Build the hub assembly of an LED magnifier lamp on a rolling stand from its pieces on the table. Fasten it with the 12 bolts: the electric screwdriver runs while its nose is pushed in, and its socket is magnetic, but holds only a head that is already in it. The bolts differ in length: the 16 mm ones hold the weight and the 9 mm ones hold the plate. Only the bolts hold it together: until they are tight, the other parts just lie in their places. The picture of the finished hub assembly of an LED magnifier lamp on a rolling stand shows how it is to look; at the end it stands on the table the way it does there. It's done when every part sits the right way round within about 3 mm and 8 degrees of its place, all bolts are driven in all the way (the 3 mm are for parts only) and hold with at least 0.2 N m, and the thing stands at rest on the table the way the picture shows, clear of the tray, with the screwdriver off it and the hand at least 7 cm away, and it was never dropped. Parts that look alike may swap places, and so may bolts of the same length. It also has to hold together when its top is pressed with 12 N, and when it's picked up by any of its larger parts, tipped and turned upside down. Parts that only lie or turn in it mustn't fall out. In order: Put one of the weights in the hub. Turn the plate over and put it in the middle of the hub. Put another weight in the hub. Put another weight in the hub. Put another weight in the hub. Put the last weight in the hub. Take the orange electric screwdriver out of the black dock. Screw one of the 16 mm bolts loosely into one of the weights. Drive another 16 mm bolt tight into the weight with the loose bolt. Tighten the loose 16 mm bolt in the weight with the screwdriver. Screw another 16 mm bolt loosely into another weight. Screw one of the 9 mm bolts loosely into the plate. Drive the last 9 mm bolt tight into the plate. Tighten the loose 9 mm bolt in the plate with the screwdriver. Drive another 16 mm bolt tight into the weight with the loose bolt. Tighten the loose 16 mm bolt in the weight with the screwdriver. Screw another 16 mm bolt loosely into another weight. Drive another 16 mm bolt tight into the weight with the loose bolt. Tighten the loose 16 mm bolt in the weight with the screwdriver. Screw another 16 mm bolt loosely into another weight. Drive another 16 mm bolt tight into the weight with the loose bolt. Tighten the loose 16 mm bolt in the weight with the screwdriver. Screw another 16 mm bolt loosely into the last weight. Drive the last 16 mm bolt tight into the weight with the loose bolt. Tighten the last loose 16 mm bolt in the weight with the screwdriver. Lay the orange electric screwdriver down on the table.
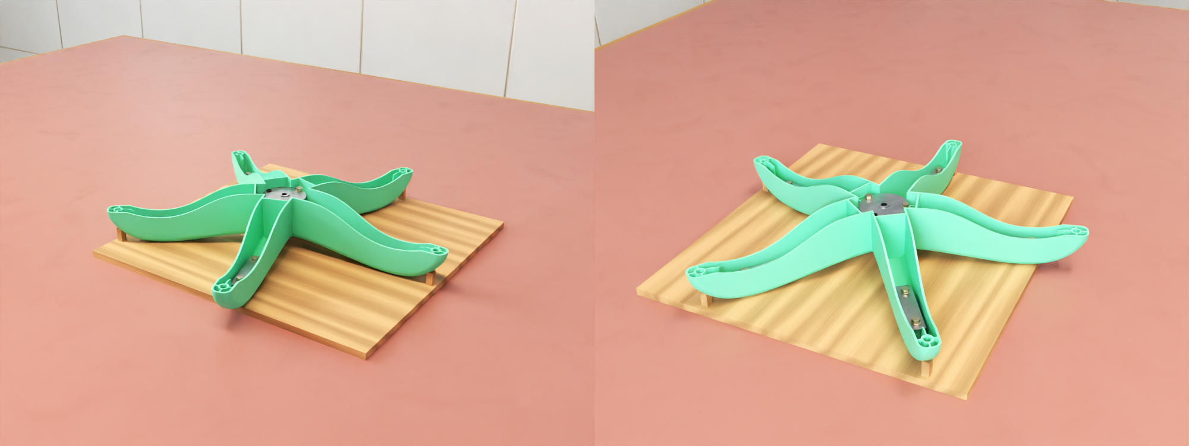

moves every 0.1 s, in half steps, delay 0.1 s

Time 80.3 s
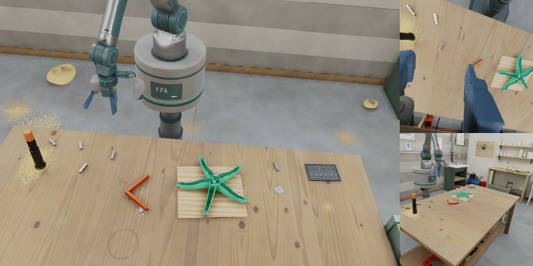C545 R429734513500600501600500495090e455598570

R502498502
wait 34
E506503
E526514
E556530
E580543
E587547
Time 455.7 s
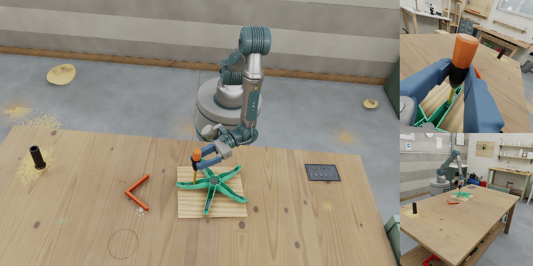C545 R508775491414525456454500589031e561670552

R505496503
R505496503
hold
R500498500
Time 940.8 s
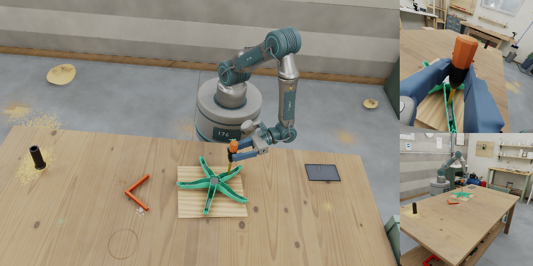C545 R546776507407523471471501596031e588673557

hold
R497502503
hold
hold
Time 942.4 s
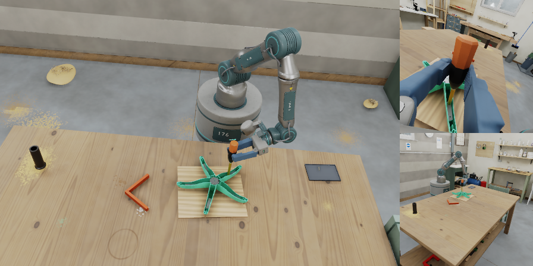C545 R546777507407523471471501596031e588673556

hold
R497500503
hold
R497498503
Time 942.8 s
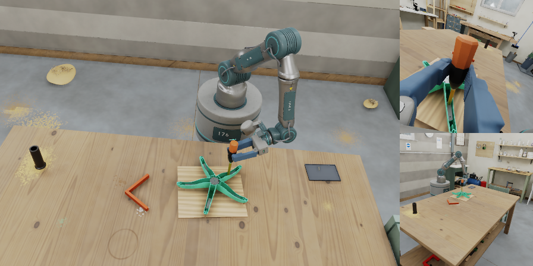C545 R546777507407523471471501596031e588673556

R501496504499500502500
R509498511493500508500
R517500520487500517500
R525502523481500524500
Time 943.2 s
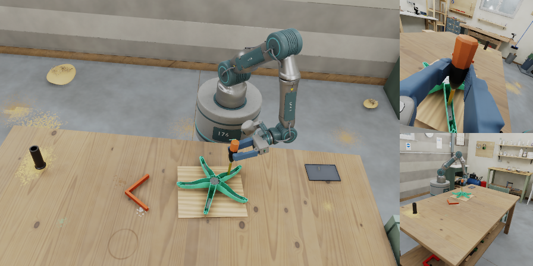C545 R547776508406519470470503595031e590674556

R527504525479500526500
R526506523481500525500
R521506521481500522500
R519506519483500517500
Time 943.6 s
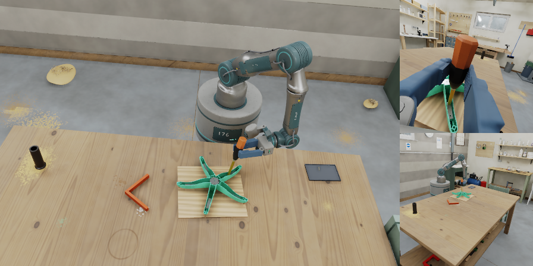C545 R553777513405498469469511594031e601685551

R514504514486500514500
R507498507
R501492504
R499484504
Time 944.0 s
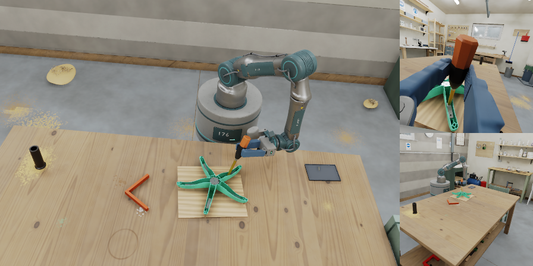C545 R556778515406489469468514594031e607692549

R501476506
R504470507
R503472505
hold
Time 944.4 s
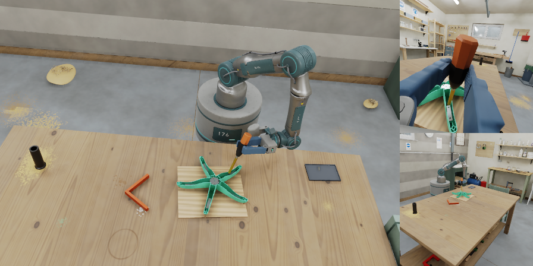C545 R556774516406489469468515593031e606689551

hold
hold
R498496502
R498496502500502500500
hold
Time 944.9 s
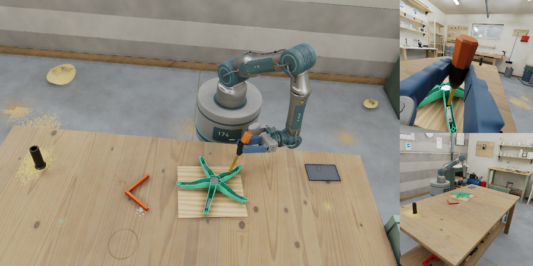C545 R557773516406489469468515593031e605687552

hold
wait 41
R498496502
R502486510495500495500
R508476519492502490500
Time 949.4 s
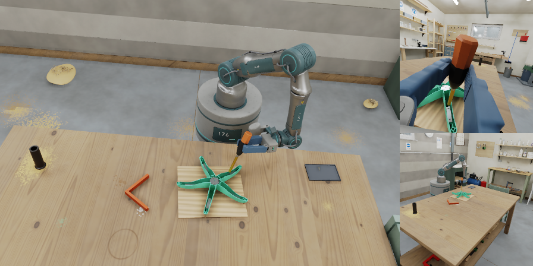C545 R557772516405489470469515594031e605687552

R517476527487504481500
R522484533485506475500
R527492537482508472500
R529498538481510471500
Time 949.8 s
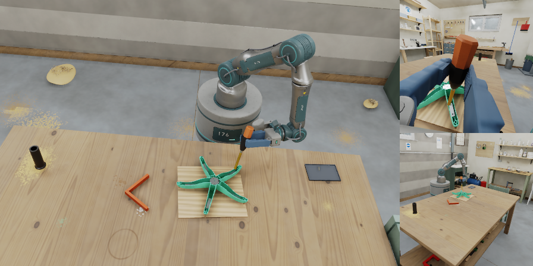C545 R560769521404498473473526593031e604680560

R531502539481510469500
R531504539481510469500
R533506540482512469500
R536510540483514468500
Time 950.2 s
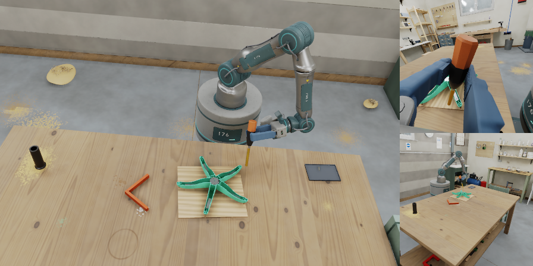C545 R567770528404515478486542590031e603672569

R539512538483514468500
R540514537484514468500
R541516536483516468500
R544518536485516469500
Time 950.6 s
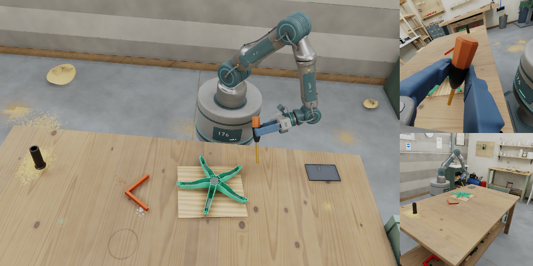C545 R575773536407534484505554584031e600667576

R548520535486518468500
R553520536487518468500
R555520537487520470500
R557520537489520470500
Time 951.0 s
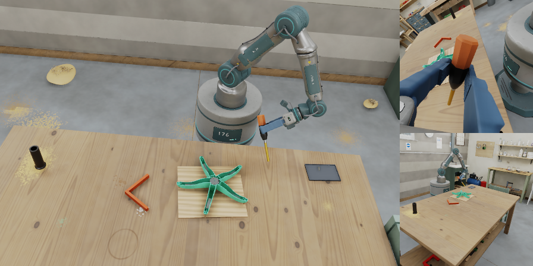C545 R585777543416553490528558576031e598663582

R565522535490520469500
R570524534489522470500
R574524533491524470500
R576524531492524472500
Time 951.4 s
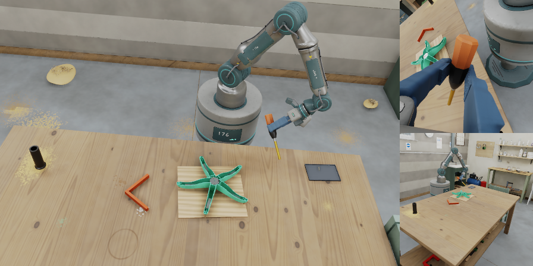C545 R596781550426567496547556568031e598662586

R578522531492524471500
R580522532492524472500
R580520531494526472500
R583518528496528472500
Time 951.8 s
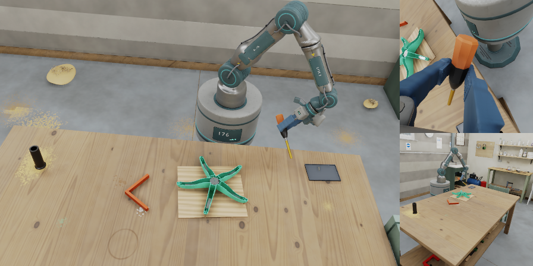C545 R615787557443582503571547553031e599662588

R586516526496528473500
R590514525497528473500
R593516526498528474500
R593516523498530475500
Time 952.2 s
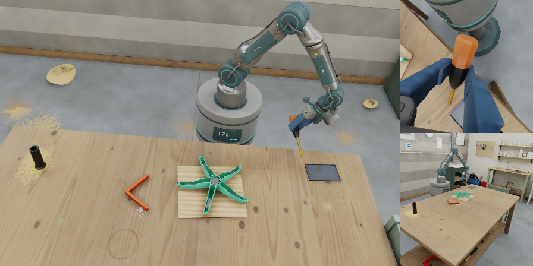C545 R632792562460591510587534536031e602663588

R589514520498530478500
R585512517500528479500
R575514515501524482500
R563518513501520486500
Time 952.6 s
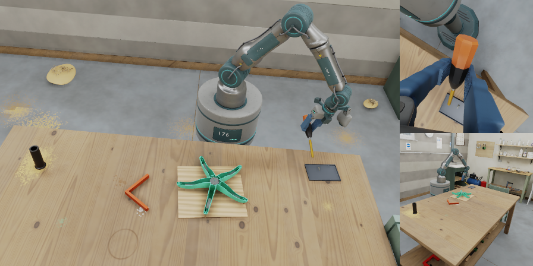C545 R649795566475596515596522519031e606666588

R545522509500516490500
R530524506499510492500
R514516501
R502504500500502498500
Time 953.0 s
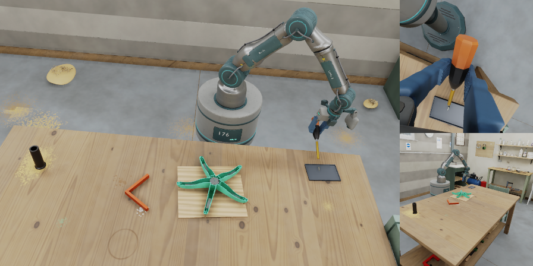C545 R661799568486597518599513506031e611669587

hold
R498496502
hold
hold
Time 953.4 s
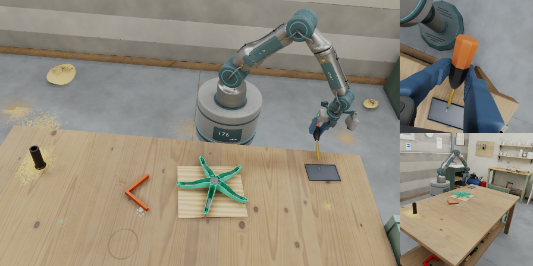C545 R662801568488598518599511504031e611669587

hold
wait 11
R497498492
R493504478
R494510472
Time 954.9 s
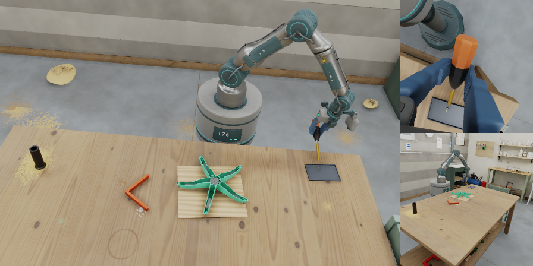C545 R662802567488598518599511504031e611669586

R496510474
R497506482
R497504488
R497502492
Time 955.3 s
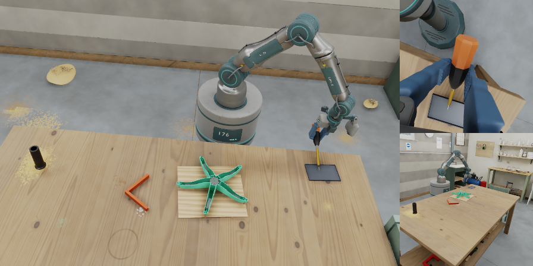C545 R661804562488598519599512504031e612672583

R498502494
R498500496
R498500498
R498498496
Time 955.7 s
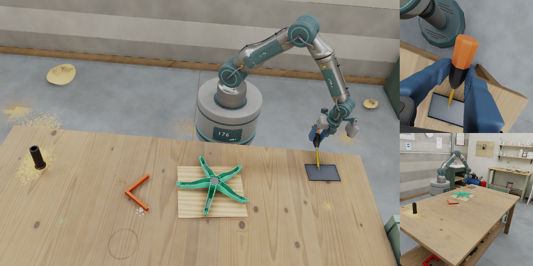C545 R661805560488598518599512504031e613672582

R500496494
R499496484
R498498472
R497498460
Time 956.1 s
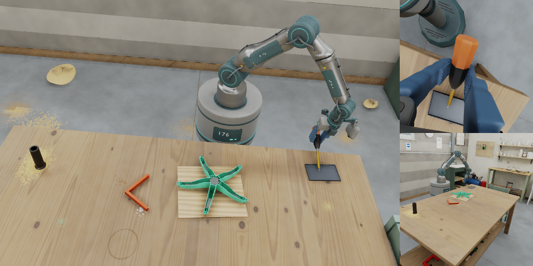C545 R661805558488598518599512504031e613673581

R499498458
R498498466
R499498480
hold
